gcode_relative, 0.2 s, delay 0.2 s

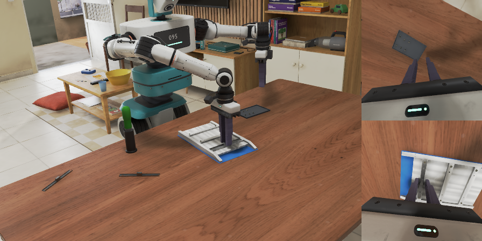R 564 -101 37, 0 0 -100, -99 17 0, 24. L 391 330 129, 0 0 -100, -50 86 0, 30. Base. Camera 1553 -1097 722, -73 57 -39, 64 77 -7

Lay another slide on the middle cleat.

T1 G91 G1 X-2.2 Y-9.5 Z21.9 A0.0 B0.0 C-0.7 S23.6
